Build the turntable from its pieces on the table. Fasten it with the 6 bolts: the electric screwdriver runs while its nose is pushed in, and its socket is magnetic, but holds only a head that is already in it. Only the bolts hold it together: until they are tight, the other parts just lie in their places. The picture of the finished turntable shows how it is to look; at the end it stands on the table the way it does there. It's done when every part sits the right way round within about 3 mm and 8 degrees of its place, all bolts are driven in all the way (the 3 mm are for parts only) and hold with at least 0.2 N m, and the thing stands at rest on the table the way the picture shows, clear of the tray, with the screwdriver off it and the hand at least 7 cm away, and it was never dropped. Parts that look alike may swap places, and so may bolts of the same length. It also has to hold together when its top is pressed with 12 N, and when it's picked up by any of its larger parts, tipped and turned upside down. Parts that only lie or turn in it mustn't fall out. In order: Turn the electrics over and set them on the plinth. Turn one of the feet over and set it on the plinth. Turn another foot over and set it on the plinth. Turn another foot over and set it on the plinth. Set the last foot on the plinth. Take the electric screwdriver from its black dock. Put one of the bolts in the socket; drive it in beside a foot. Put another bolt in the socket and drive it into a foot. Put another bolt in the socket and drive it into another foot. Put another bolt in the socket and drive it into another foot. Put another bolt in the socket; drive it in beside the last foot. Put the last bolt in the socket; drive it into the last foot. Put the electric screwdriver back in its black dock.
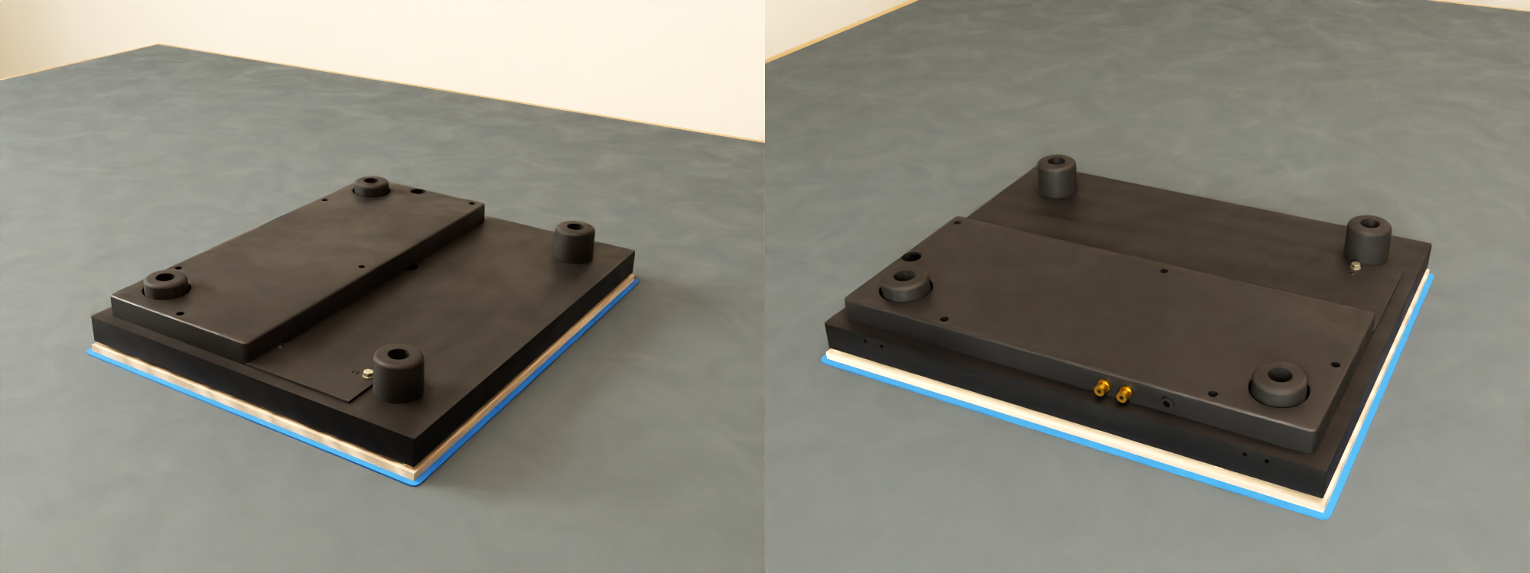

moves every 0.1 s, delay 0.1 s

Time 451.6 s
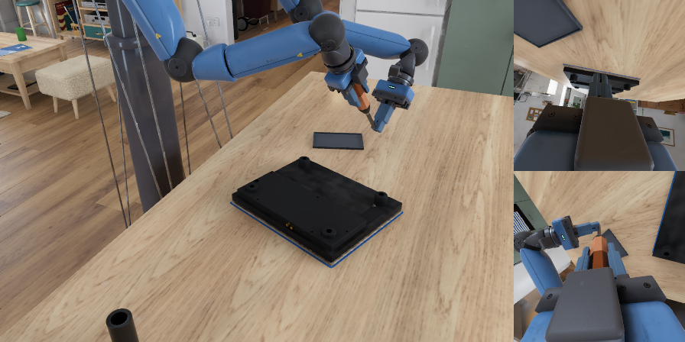C532 R561604503543579543444561444031e459574493 L578636521454575453571500429002e532566572

hold
hold
hold
hold
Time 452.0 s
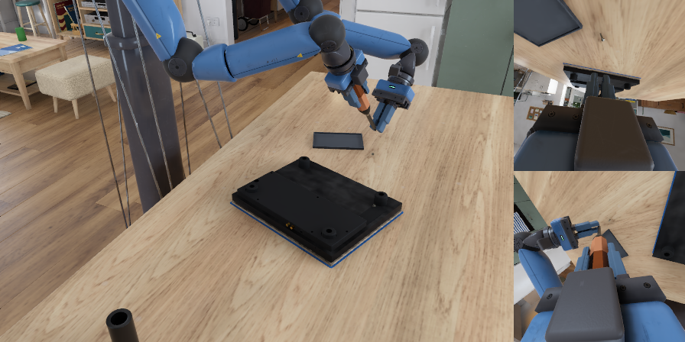C532 R561605504543579543444561444031e458574493 L578635521453575453571500429010e532566572

hold
R499496499
R498494498
R497493495
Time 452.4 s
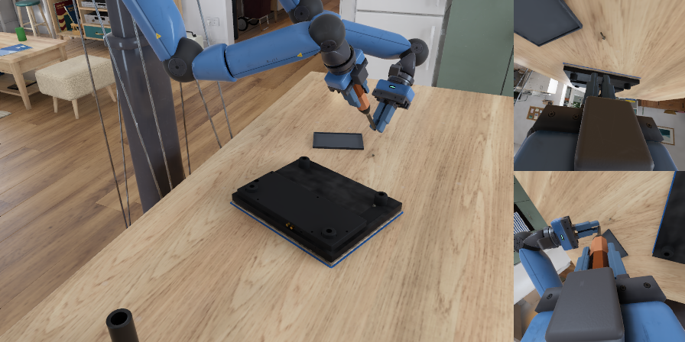C532 R561604503543579543444561444031e458574493 L578635521453575453571500429009e532566572

R494493492500501500500 L499500500501500499500
R493495487499502502500 L500500500503500498500
R494498480497503504500 L501501499506500497500
R497501472494504506500 L502502498510499494531
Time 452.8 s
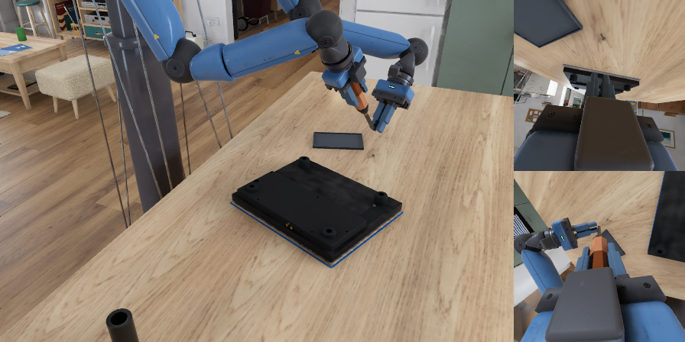C532 R559602499542581541442559444031e458574492 L578635521455577456571501429009e532566572

R500504464492506510500 L502503498515498490500
R506503459490507513500 L503503499519496486500
R513500455488507515500 L504503500522495482500
R516497455487507516500 L503502501521494481500
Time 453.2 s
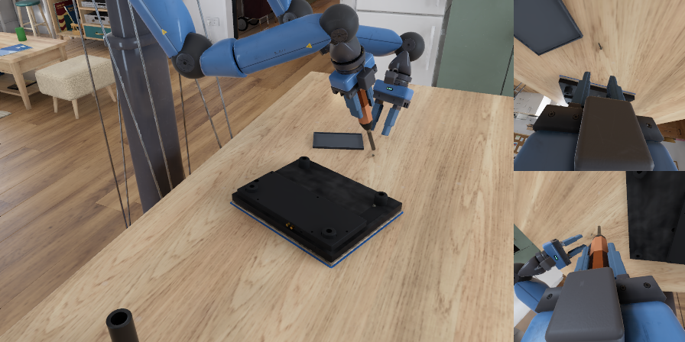C532 R560604482531591526428541443031e465570488 L579637520471592475574505433040e525569569

R516495459487507516500 L503500501517493482500
R515495465488506515500 L503500501513494485500
R512496471490506513500 L502499501508496490500
R508498477492505510500 L500499501505498494500
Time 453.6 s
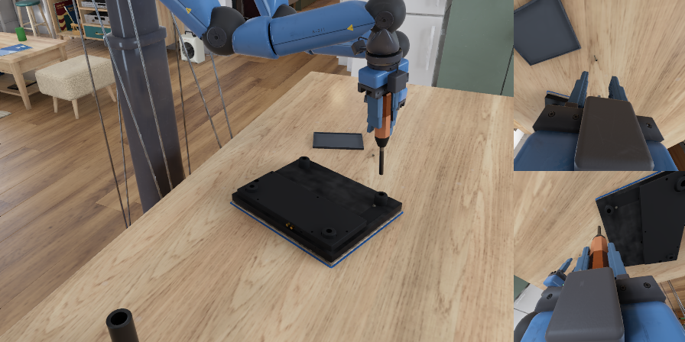C532 R567603465509599507416512447031e483556483 L580637520496600497581501441040e516573567

R504500483494503506500 L500499500502499497500
R501501489497501503500
R499500495499501501500
hold
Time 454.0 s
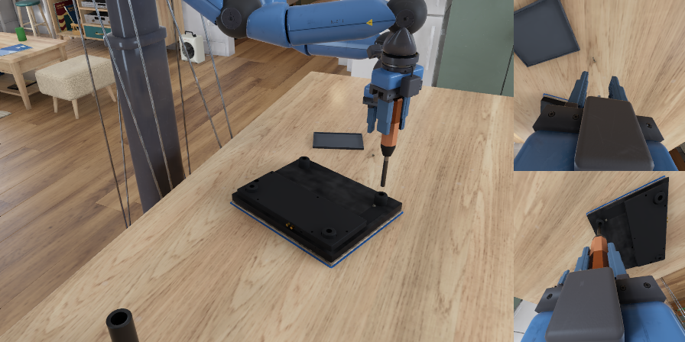C532 R568604458500600500414500450031e491547480 L581637520500600499582499443040e514574566

L499499501
hold
hold
hold
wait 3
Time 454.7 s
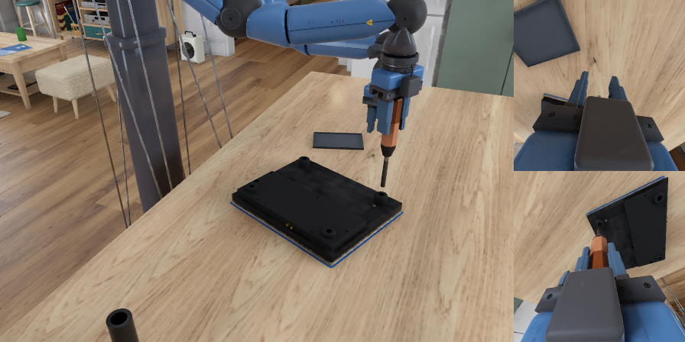C532 R568604458500600500413501450031e491547480 L581637520500600499582499442040e514574567

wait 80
L500500500500499500470
L500500500500496500500
L500501501500492499500
L500504503500487499500
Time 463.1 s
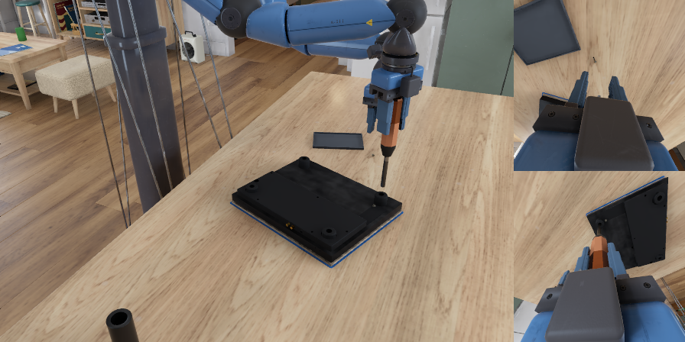C532 R568604458501600500413501450031e491547480 L581637520500600499584499446040e514574566

L499509504501481500500
L498515507501477500500
L497519509500475499500
L497520511500477499500
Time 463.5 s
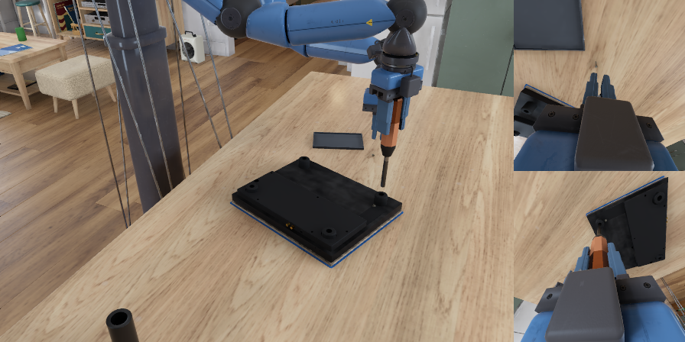C532 R568604458501600500413501450031e491547480 L580643523500600501597500474010e514574567

L497518511500482500500
L497513509500488500500
L497509506500493500500
L498505503500496500500
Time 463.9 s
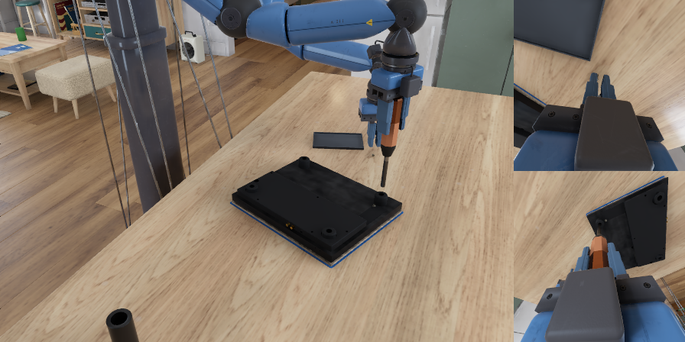C532 R568604458501600500413501450031e491547480 L579650527500600501600500498010e513575569

hold
hold
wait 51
L499501500500501500500
L499503500
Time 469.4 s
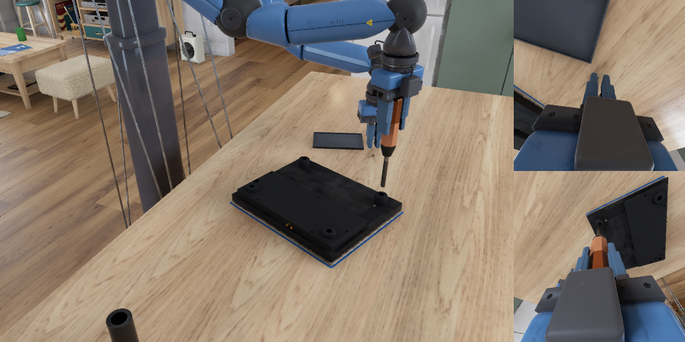C532 R568604458501600500413501450031e491547480 L579651527500600501600500501010e513575569

L500506500500502500500
L501508500500503500500
L500508500
L500506500500501499500
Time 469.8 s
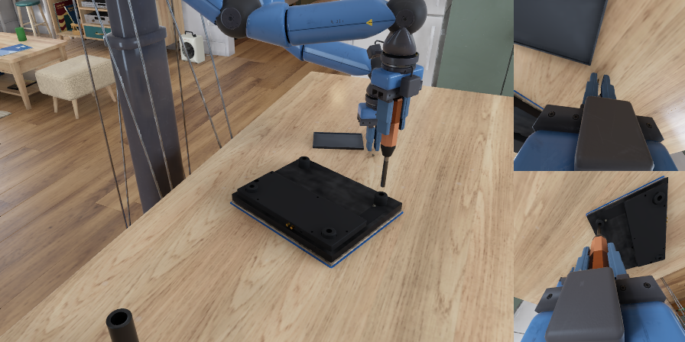C532 R568604458501600500413501450031e491547480 L579654527500600501600500497010e513575569

hold
L499500500
hold
hold
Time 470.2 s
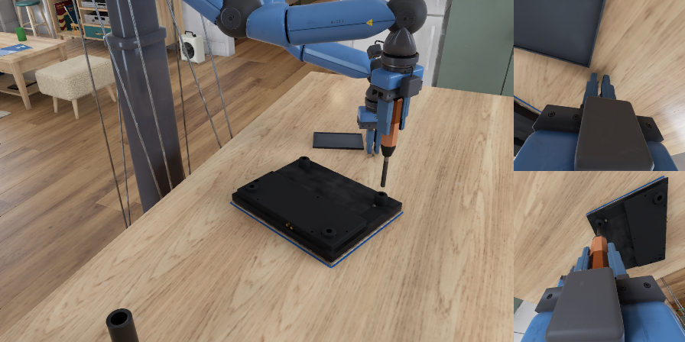C532 R568604458501600500413501450031e491547480 L579655527501600501600499497010e514574568

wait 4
L500500500
L500501500
hold
hold
L499501501
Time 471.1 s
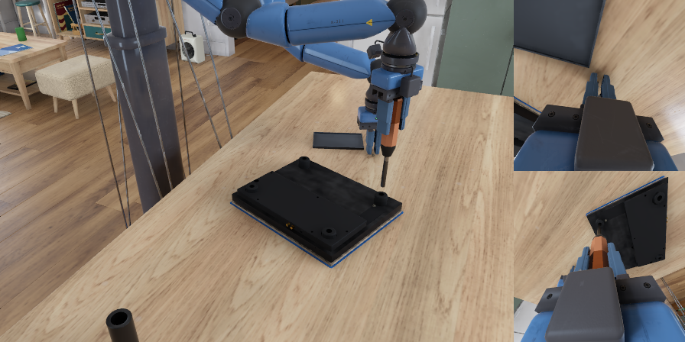C532 R568604458501600500413501450031e491547480 L579656527501600501600499497010e514574568

hold
L499501500
L500501500
L500501500
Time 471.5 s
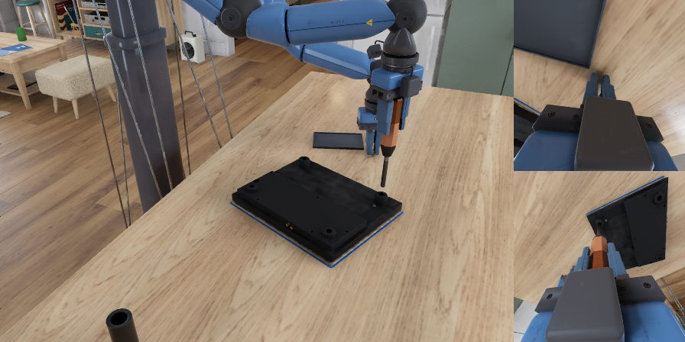C532 R568604458501600500413501450031e491547480 L579656527501600501600499497010e514574568

L499501500
L499501500
L499502500
L499503500
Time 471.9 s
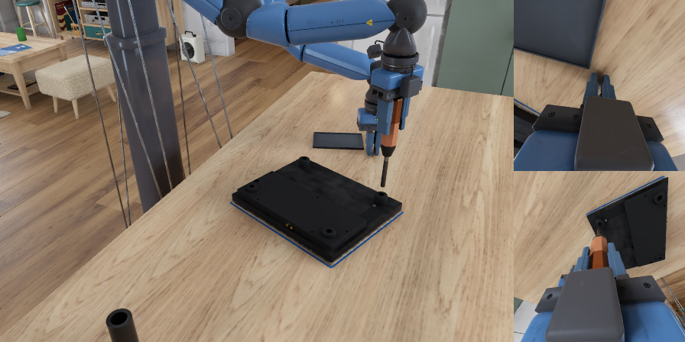C532 R568604458501600500413501450031e491547480 L579657527501600501600499497010e514574568

L500500500
hold
hold
hold
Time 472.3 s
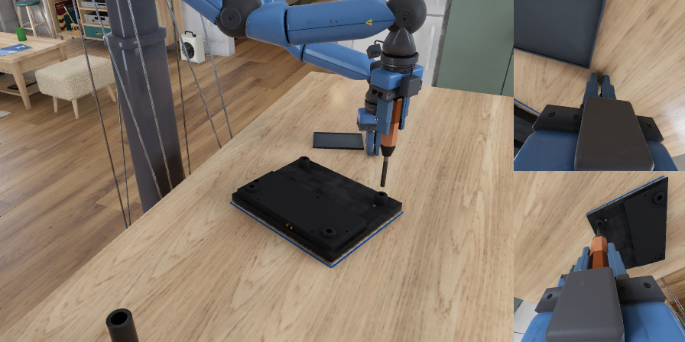C532 R568604458501600500413501450031e491547480 L579657527500600501600500497010e514574568

hold
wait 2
L499500500
hold
hold
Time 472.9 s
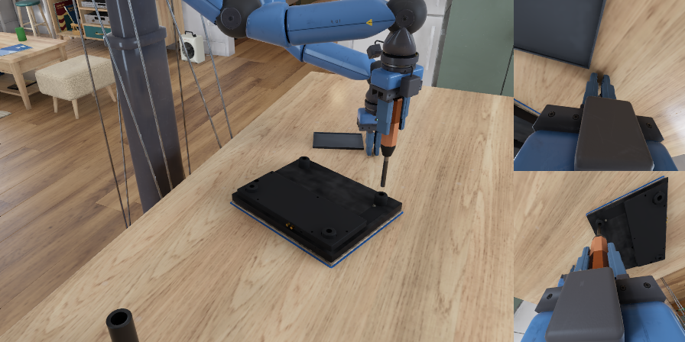C532 R568604458501600500413501450031e491547480 L579657527501600501600499497010e514574568

L499500500500501500490
hold
hold
hold
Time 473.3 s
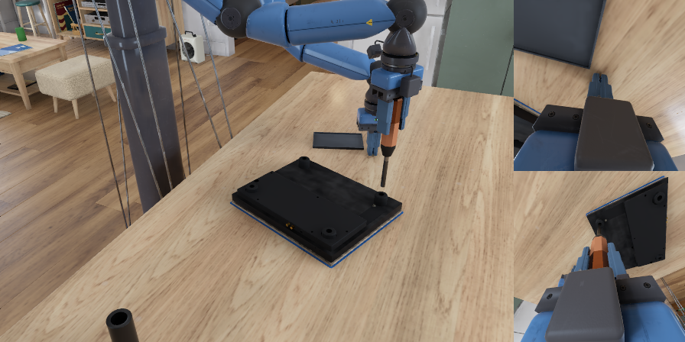C532 R568604458501600500413501450031e491547480 L579657527500600501600500496001e514574568

hold
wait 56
R500498502
R500497506501499498500 L500497500
R500496512503498497500 L499494500
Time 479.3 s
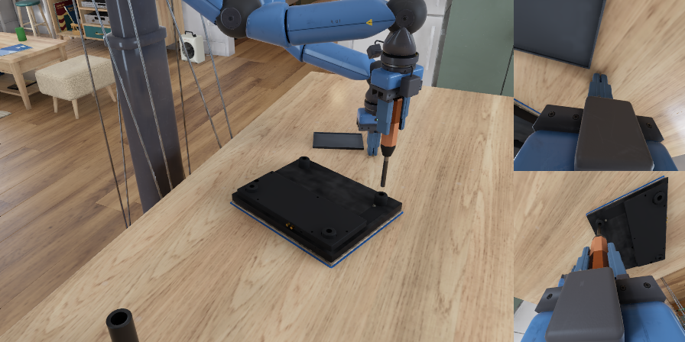C532 R568604458501600500413501450031e491547480 L579657527500600501600500496002e514574568

R500496520505496494500 L499490501
R499495527507495491500 L499487502499500501500
R496494534509494488500 L500485502498501502500
R493493539511493486500 L502485503497504504500
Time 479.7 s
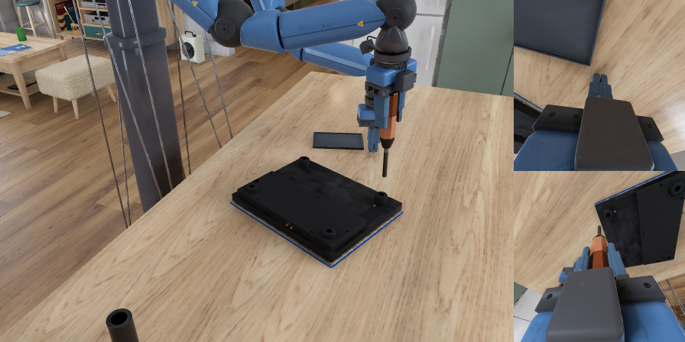C532 R568603466510599508417512446031e486553483 L579653527500600500600500496002e513575569

R489493542512493484500 L503487504494509507500
R487494543513493483500 L503489505489513510500
R485497541512493485500 L502492503484518513500
R485501537511494487500 L501493500480521514500
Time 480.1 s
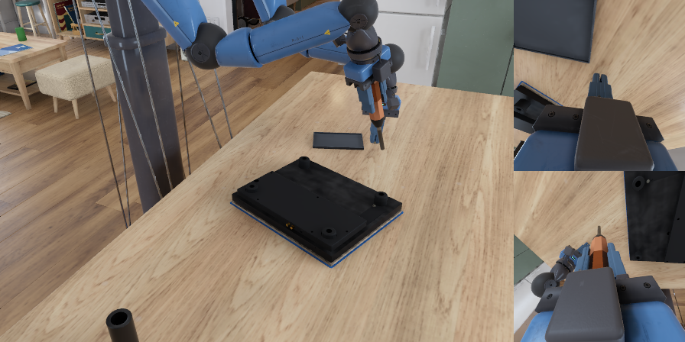C532 R564600485531591526429541443031e471566488 L580647529490599491598509483002e516574571

R488501531509495490500 L500491496476523512500
R491501525507496493500 L497488492474523510500
R494500518504497495500 L495485489476521507500
R496501512502498497500 L494484487479517504500
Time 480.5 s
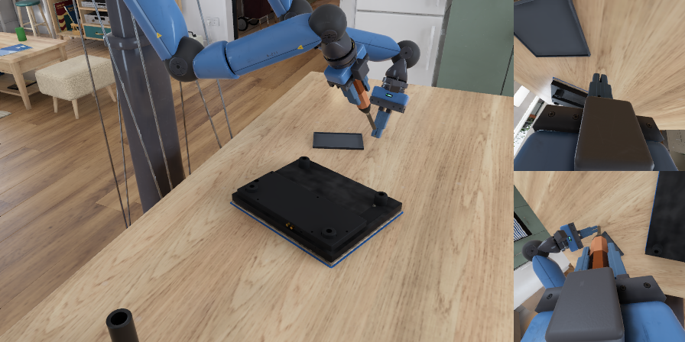C532 R559601499542581541442559444031e459573492 L580643527465587466584513447002e527569572

L494484488484512502500
R500499502 L495486491490507501500
R500499500501500500500 L497489494495504501500
L498493496
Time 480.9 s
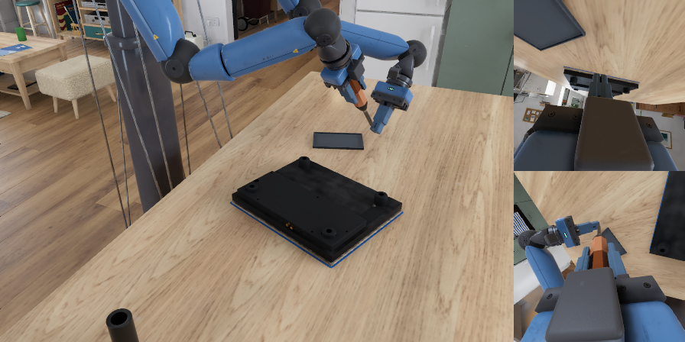C532 R559601502544579543444561444031e457574493 L578637522454576454572501430002e532566572

L498497498
hold
L500499500499500500500
hold
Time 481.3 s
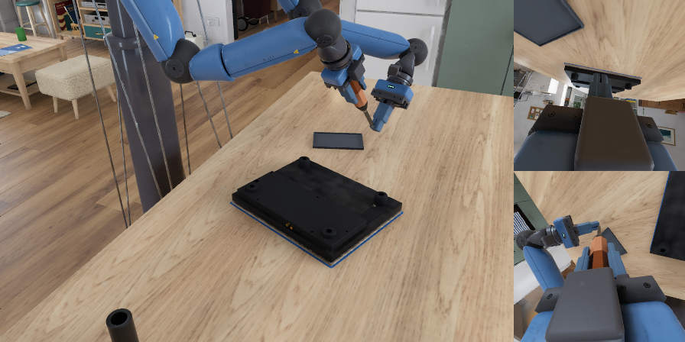C532 R559601502543579543444561444031e457574492 L577635521453575453570500429002e532566572

hold
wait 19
R500499501
R502501503
R503503504
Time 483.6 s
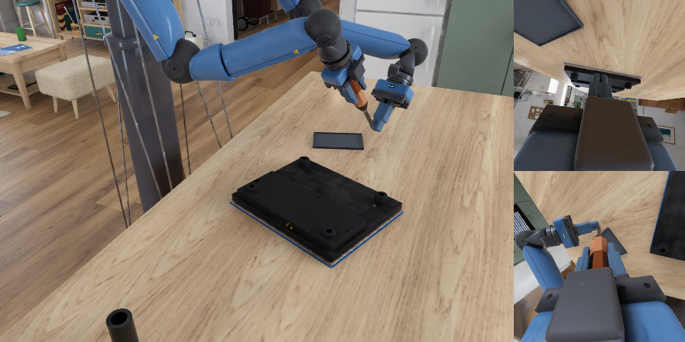C532 R559601502543579543444561444031e457574492 L577635521453574453570500429002e532566572

R502503504
R502502503
R502502503 L499499500
R502502503 L498498500500500500500
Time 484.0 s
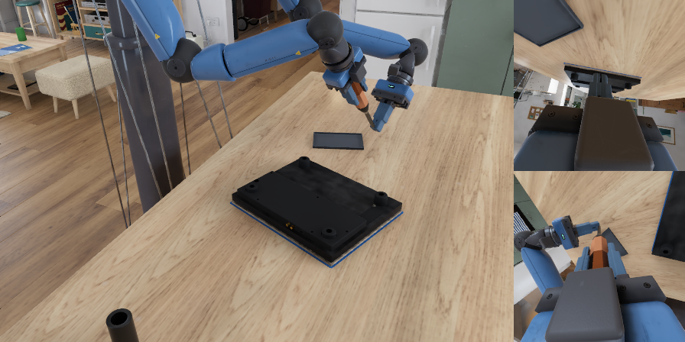C532 R560603503543579543444561444031e458574493 L577635521453575453571500429002e532566572

R499498499 L500498500
hold
hold
R500499501500500500500
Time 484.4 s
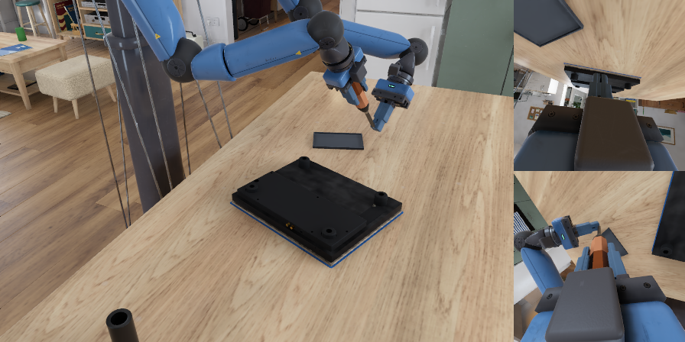C532 R560603503543579543444561444031e458574493 L578635521453575453571500429002e532566572

hold
R500500501
R501501502
R502503503
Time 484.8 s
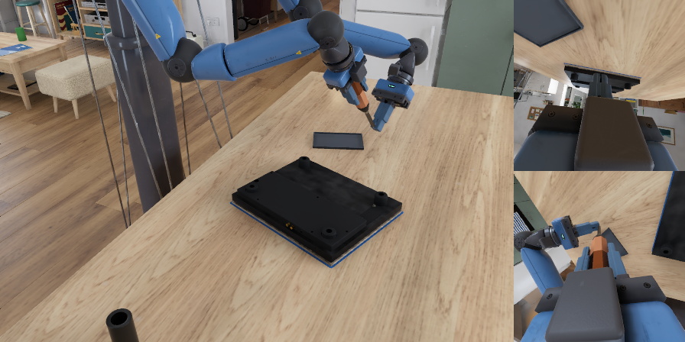C532 R560603503543579543444561444031e458574493 L578635521453575453571500429002e532566572

R502504504
R502505504
L498498499
R501503503
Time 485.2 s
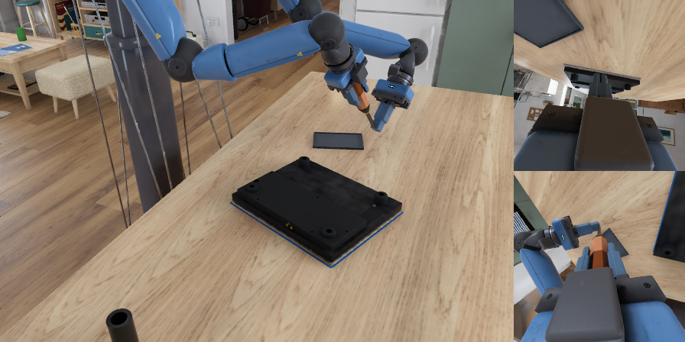C532 R561604504543579543444561444031e458574493 L578635521453575453571500429001e532566572

R501501502
R500500501
R499499500
R499498499
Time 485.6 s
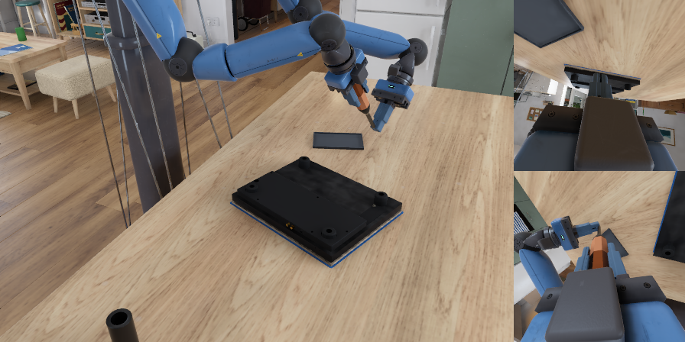C532 R561604504543579543444561444031e459574493 L578635521453575453571500429002e532566572

R499498499
hold
hold
hold
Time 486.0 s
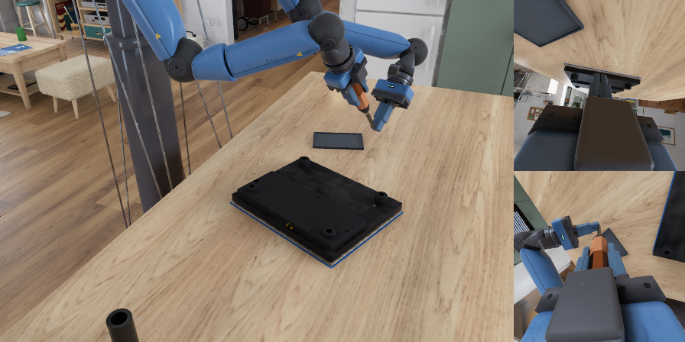C532 R561604504543579543444561444031e458574493 L578635521453575453571500429001e532566572

hold
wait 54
L499500500500500500514
L499500500500500500509
hold
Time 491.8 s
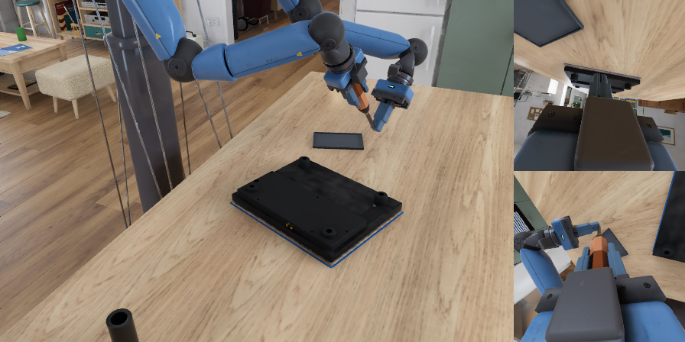C532 R561604504543579543444561444031e458574493 L578635521453575453571500429001e532566572

hold
L500499500
hold
R500499500
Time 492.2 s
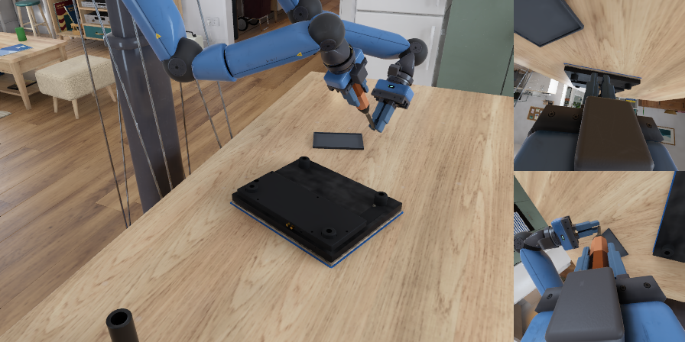C532 R561604504543579543444561444031e458574493 L578635521453575453571500429010e532566572

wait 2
R499498500
R498497500
R497495499
R496493497
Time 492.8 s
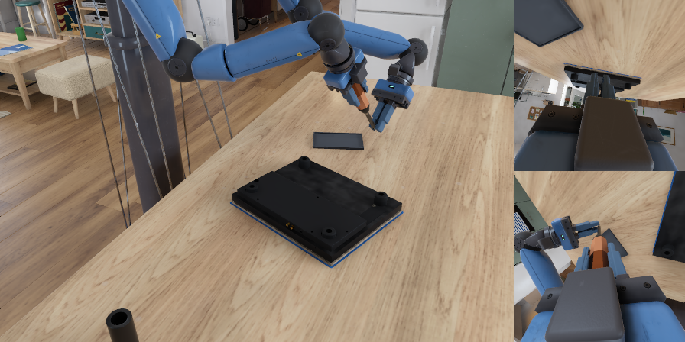C532 R561604504543579543444561444031e458574493 L578635521453575453571500429009e532566572

R496492493500501501500
R496493487499502502500 L500500500502500499500
R495495479497503503500 L501501499506500496500
R497497472495505505500 L502502498511499493531
